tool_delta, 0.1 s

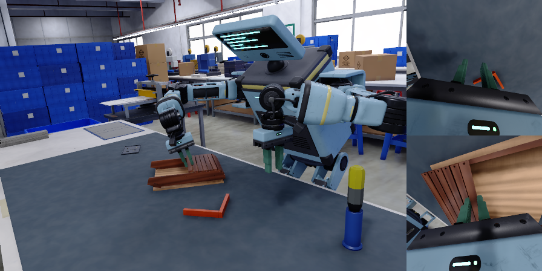R -96 444 1192, 28 96 4, -95 29 -10, 15. L 183 341 831, 0 100 0, -87 0 -49, 30. Base. Camera 513, -2 27 96, 100 8 0

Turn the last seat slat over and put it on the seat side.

R500500500499500500515 L500500500500500500500 B500500500
